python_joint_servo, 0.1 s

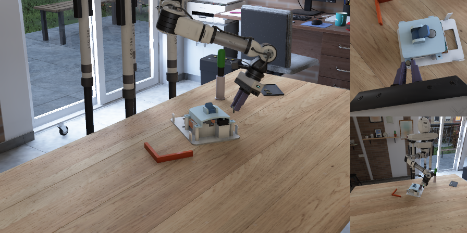R joints 58 94 -107 95 84 -101 156, 693 -201 118, -29 -39 -87, -86 50 6, 13. Torso joints 682. Base. Camera 1583 -1710 779, -57 73 -37, 79 61 0
arm.servo_j([1.015, 1.641, -1.864, 1.663, 1.466, -1.761, 2.720])
arm.gripper.move(0.013)
torso.move(0.682)
base.move(0.000, 0.000, 0.000)

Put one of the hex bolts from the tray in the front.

arm.servo_j([1.010, 1.618, -1.882, 1.637, 1.445, -1.757, 2.764])
arm.gripper.move(0.000)
